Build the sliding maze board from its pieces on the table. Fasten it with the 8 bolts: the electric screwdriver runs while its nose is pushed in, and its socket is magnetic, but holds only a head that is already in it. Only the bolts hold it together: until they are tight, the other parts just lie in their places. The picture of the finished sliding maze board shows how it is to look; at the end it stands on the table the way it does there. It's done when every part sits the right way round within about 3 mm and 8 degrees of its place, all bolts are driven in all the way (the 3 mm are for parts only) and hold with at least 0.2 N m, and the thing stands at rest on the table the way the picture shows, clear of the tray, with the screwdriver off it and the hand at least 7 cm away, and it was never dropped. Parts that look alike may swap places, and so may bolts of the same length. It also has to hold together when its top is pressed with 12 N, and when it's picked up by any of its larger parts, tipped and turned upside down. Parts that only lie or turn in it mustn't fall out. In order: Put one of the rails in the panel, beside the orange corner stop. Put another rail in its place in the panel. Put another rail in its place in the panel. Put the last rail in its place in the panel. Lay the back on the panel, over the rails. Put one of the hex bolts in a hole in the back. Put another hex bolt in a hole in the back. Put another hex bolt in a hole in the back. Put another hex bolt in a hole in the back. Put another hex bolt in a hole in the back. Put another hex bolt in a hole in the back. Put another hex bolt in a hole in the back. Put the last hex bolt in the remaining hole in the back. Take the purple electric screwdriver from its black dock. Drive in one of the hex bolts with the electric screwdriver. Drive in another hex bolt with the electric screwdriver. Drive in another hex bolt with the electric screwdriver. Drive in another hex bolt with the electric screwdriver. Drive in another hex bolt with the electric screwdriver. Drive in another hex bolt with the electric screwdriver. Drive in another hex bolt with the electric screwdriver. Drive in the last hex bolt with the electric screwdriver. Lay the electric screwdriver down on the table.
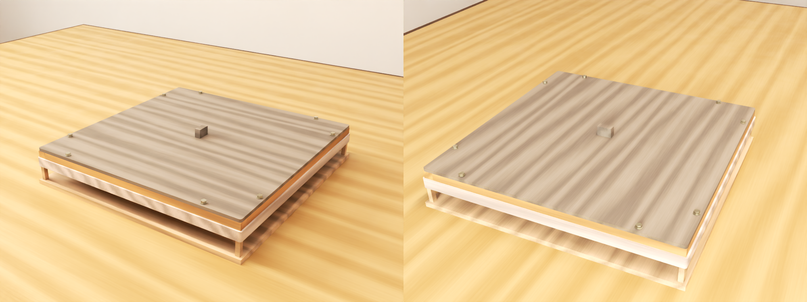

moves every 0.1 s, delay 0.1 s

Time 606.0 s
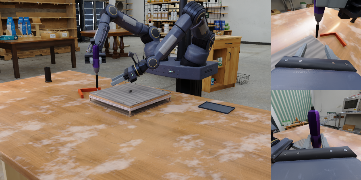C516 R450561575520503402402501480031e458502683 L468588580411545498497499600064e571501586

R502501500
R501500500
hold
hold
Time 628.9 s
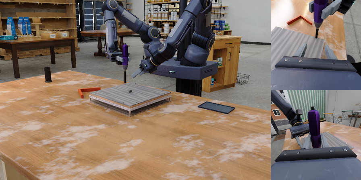C516 R486563612539502408408500461031e458491698 L500584606434563540551500586064e582482595

hold
hold
hold
R501502500
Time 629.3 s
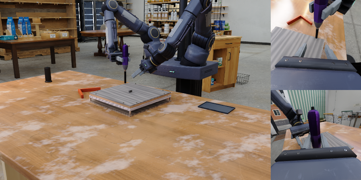C516 R486563612539502408408500461031e458491698 L500584606434563540552500586064e582482595

hold
hold
hold
R501502501
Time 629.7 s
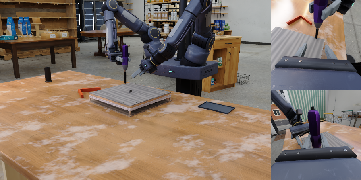C516 R486564612539502408408500461031e458491697 L500584606434563540551500586064e582482595

hold
hold
hold
R501502500
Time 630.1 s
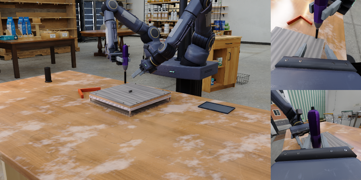C516 R486564612539502408408500461031e457491697 L500584606434563540551500586064e582482595

hold
hold
hold
hold
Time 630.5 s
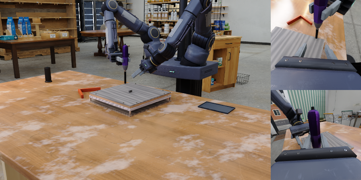C516 R486564612539502408408500461031e457491697 L500584606434563540552500586064e582482595

R501502500
hold
hold
hold
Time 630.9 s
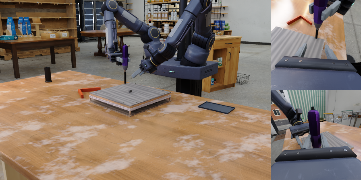C516 R486564612539502408408500461031e457491697 L500584606434563540552500586064e582482595

hold
R501502501
hold
hold
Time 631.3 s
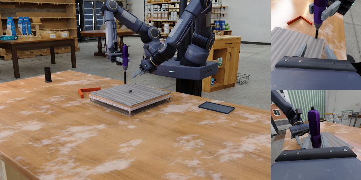C516 R486564612539502408408500461031e457492697 L500584606434563540551500586064e582482595

hold
hold
R501502500
hold
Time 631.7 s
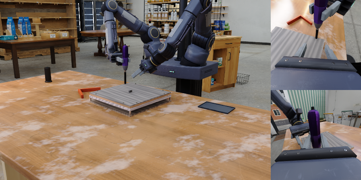C516 R486564612539502408408500461031e457492697 L500584606434563540551500586064e582482595

hold
hold
R501502500
hold
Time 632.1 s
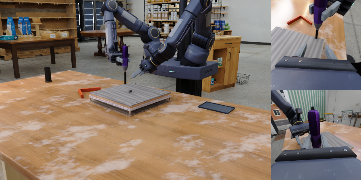C516 R486564612539502408408500461031e457492697 L500584606434563540552500586064e582482595

hold
hold
hold
R501502501500500500500
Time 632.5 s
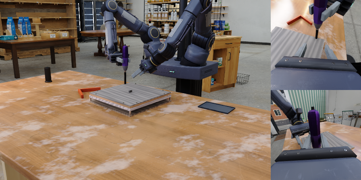C516 R486565612540502408408500460031e457492697 L500584606434563540551500586064e582482595

hold
hold
hold
hold
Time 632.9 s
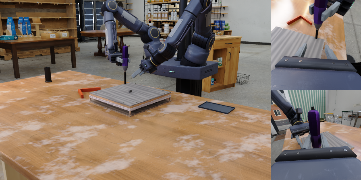C516 R486565612540501408408500460031e457492697 L500584606434563540551500586064e582482595

hold
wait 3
Re488512516
hold
R500502501
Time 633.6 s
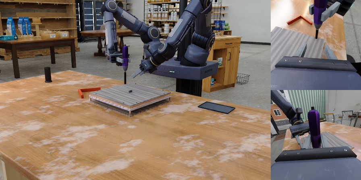C516 R486565612540502408408500460031e454495701 L500584606434563540552500586064e582482595

hold
hold
hold
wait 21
R501498501 L503502502
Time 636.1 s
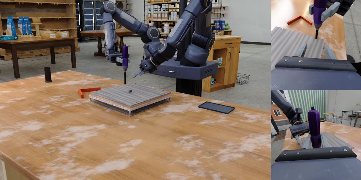C516 R486565612540501408408500460031e454495701 L500584606434563540551500586064e582482595

R501489501 L509509505500499500500
R506483501501498500500 L515515507
R519478502500493500500 L518517508500498500500
R529482502499489500500 L518517508501497500500
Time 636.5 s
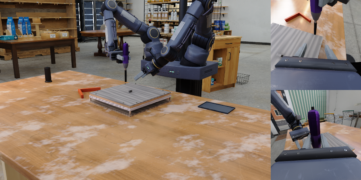C516 R489559612544502410410501456031e457489703 L505590608433563539550500587064e585486591

R531491502499487500500 L514515506
R527500502500489500500 L509509504500499500500
R519506502500493500500 L505504503
R511507502499496500500
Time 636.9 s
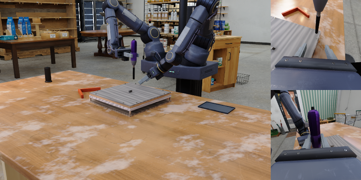C516 R500558613557502418418501443031e458489700 L509594610432563538548499588064e588489588

hold
R501500500500500500500
hold
hold
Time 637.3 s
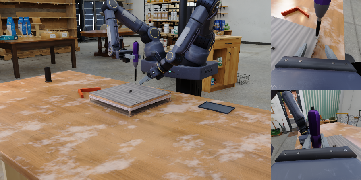C516 R501559613558502419419501442031e458491699 L509594610432563538548499588064e588489588

hold
hold
hold
hold
R501499501
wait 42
R501503501
R501508501
R501508501
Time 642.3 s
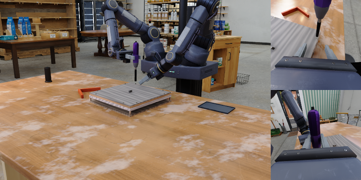C516 R501561613558502419419501442031e457492698 L509594610432563538548499588064e588489588

R501506500
R501504500
R501502500
hold
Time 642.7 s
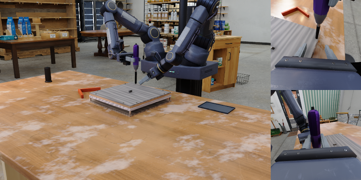C516 R502563612558502419419500442031e456494697 L509594610432563538548499588064e588489588

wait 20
R500499501
hold
R500499502
R500500502
hold
hold
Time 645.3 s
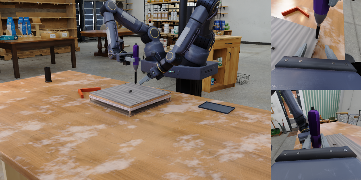C516 R501563613558501419419500442031e456494697 L509594610432563538548499588064e588489588

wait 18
R500501501
R500502501
R500503500
R500503500
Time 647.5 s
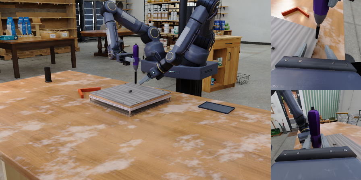C516 R501564613558501419419501442031e456495697 L509594610432563538548499588064e588489588

R500503501
hold
R501502500
hold
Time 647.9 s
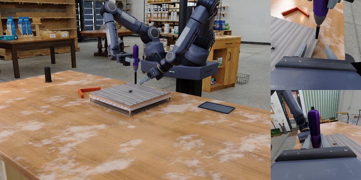C516 R501564613559501419419501441031e455495696 L509594610432563538548499588064e588489588

hold
hold
hold
R501501501
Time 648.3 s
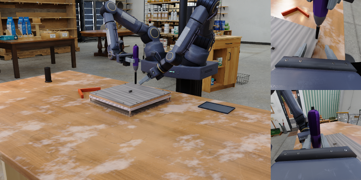C516 R501565613558502419419501442031e455495696 L509594610432563538548499588064e588489588

hold
R500501501
R499502501
hold
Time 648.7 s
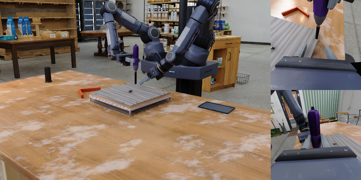C516 R501565613558501419419501442031e455495696 L509594610432563538548499588064e588489588

R500502500
hold
R501502500
hold
hold
hold
hold
hold
R500502500
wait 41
R500496501 L501495501
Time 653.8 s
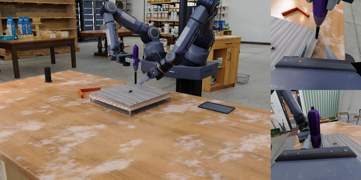C516 R501565612558502419419501442031e455495696 L509594610432563538548499588064e588489588

R500487501 L502487501
R495482506501504501500 L506482502497501497500
R485480514502510501500 L512481503494501492500
R477487520504514501500 L515483504491501488500
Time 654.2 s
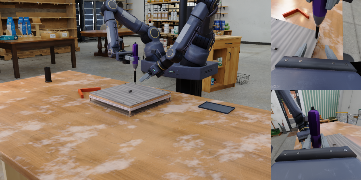C516 R499560614555503416416501445031e458488702 L511589610435566536549500587064e588480595

R475495521506516501500 L514487504490502486500
R475499520507516503500 L514489503491502486500
R477501519508515505500 L515491503491502486500
R478502519509514506500 L516490503491502486500
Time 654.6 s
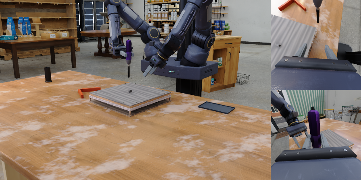C516 R488558623533514406406502467031e464478713 L517583611451583527551502586064e584467613

R478503519510513507500 L517488503491502485500
R479503518510512509500 L516488503492502487500
R480503518511511510500 L514490503493502490500
R482504518513509509500 L510494502496501493500
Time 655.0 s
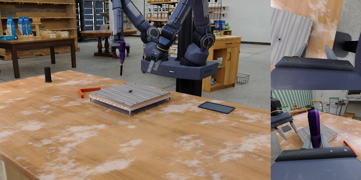C516 R478560631511531406401494486031e474470720 L524578613469593517554502584064e582460628

R482506517514508509500 L505497501
R483509516515507509500
R485511516515506508500
R486514516516504507500
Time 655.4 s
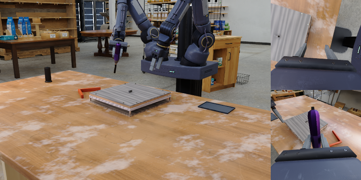C516 R470564638495552415402483495031e483464725 L526577613473595515554502584064e582459630

R488517515517503506500
R491519513518501505500
R493520512519500503500
R495521510519499502500
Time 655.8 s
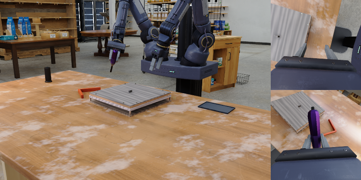C516 R464572644488572431403476493031e484464723 L526577613473595515554502584064e582459630

R497521508518498501500
R498520507518497500500e474517502
R498520507518497499500
R501519506517496499500
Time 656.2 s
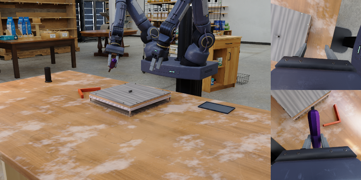C516 R463582648489588454404479483031e474469722 L525577613473595515554502584064e582459630

R502520505518496498500
R502519505518496498500
R503520506518495497500
R503520505517496497500e481522476
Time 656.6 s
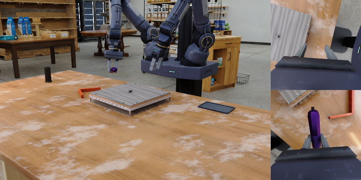C516 R463591650494598479405488472031e466477713 L525577613473595515554502584064e582459630

R502521504517497496500
R501523503514497497500
R501525502
R502523501502500500500
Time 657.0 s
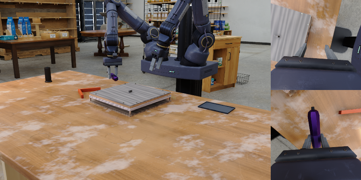C516 R463602651500600501406500466030e460486702 L525577613473595515554502584064e582459630

R501517501
R501510500
hold
hold
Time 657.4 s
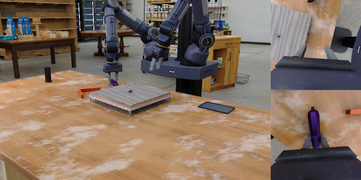C516 R463609651500600502406500466030e458490699 L525577613473595515554502584064e582459630

hold
hold
hold
R500500501
R500501501
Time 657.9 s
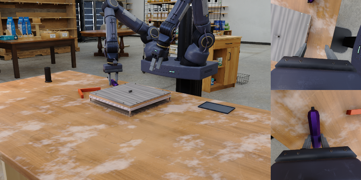C516 R463609651500600502406500466030e458490699 L526577613473595515554502584064e582459630

R500501500
R501501500
R501501500
R501501500
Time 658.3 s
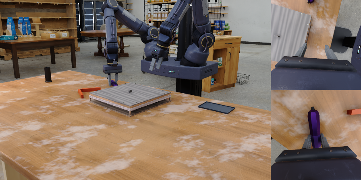C516 R463611651500600502406500466030e458491698 L525577613473595515554502584064e582459630

R501498501
hold
R501498500
hold
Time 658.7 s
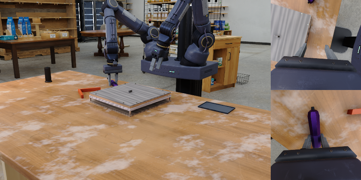C516 R463611651500600502406500466030e458491698 L525577613473595515554502584064e582459630

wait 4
R501499500499500500521
hold
hold
hold
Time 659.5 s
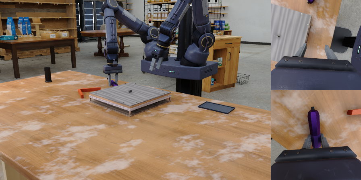C516 R463611651500600501406500466038e458490699 L525577613473595515554502584064e582459630

hold
hold
R501495501 L501497500
R501487501 L501492501
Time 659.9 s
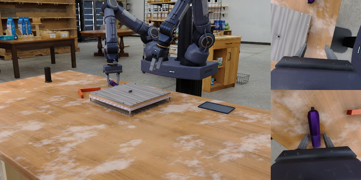C516 R463610651500600501406500466051e458490699 L526577613473595515554502584064e582459630

R501479500 L501488501
R501472499 L501488501
R501468500 L501491500
R501468500
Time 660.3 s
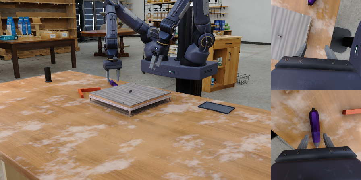C516 R463600651499600501406500466051e462483704 L526573613473595515554502584064e585458633

R500470500
R500473501
R501479501
R501485501
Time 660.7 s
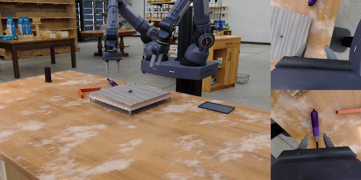C516 R463588651499600501406500466051e466477710 L526572613473595515554502584064e585458633

R501491501
R500496500
hold
hold
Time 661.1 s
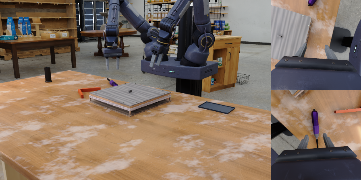C516 R463585651500600501406500466051e467476711 L526572613473595515554502584064e585458633

hold
hold
hold
hold
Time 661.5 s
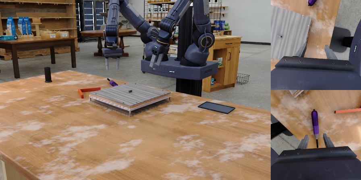C516 R463585651500600501406500466051e467476711 L526572613473595515554502584064e585458633

hold
hold
hold
hold
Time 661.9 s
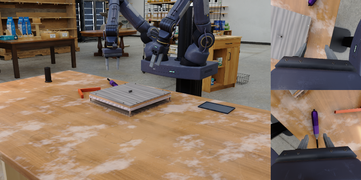C516 R463585651500600501406500466051e467477711 L526572613473595515554502584064e585458633

done
